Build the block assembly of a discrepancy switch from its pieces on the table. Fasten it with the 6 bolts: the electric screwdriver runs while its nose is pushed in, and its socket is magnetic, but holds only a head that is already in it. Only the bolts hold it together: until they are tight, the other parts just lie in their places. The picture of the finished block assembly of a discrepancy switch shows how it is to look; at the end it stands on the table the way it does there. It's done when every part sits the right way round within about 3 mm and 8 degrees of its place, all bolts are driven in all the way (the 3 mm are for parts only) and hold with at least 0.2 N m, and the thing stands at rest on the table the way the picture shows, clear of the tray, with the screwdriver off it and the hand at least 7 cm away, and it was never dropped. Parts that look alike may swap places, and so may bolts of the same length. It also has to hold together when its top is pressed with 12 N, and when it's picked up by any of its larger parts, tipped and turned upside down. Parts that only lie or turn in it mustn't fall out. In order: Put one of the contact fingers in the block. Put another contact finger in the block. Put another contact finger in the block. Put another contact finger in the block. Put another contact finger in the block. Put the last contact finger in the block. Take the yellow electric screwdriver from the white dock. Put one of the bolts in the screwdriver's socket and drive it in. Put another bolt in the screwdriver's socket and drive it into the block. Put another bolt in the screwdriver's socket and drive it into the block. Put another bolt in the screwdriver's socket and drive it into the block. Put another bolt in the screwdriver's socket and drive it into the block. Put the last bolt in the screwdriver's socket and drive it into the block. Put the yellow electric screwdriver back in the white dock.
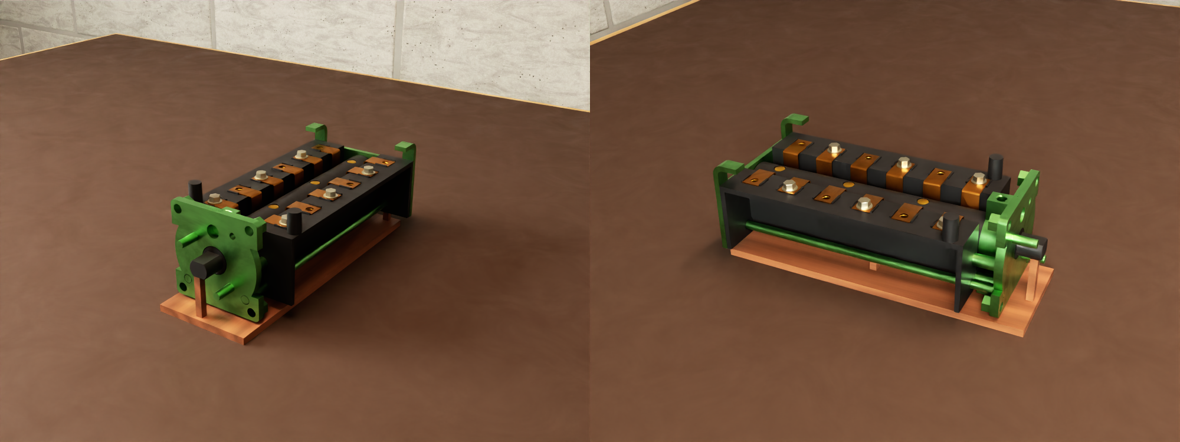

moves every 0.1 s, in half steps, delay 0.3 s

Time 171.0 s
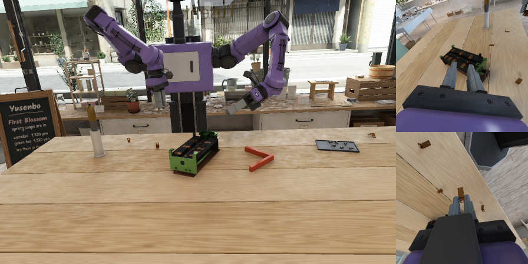C520 R457578550509600498550497586014e388482584 L525576503414541468485540591027e588500582

R594500401485496476500
R586508394485496476500e544546448
R578512390485496479500
R569520384485498479500
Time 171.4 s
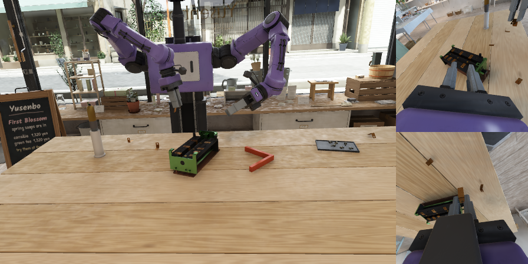C520 R476576536523597491548497588014e397486576 L525576503414541468485540591027e588500582

R561524382486498481500
R551530379486498481500
R542534381488498484500
R532538391489498485500
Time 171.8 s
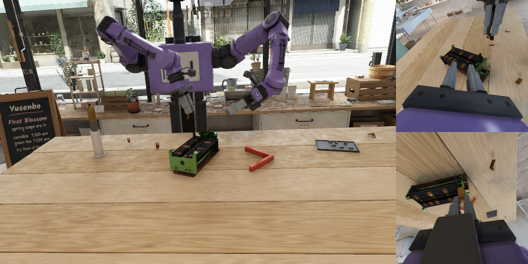C520 R488578520533593485545499589014e405495566 L525576503414541468485540591027e588500582

R526538405491498487500
R515536428
R510532449493500493500
R504528468
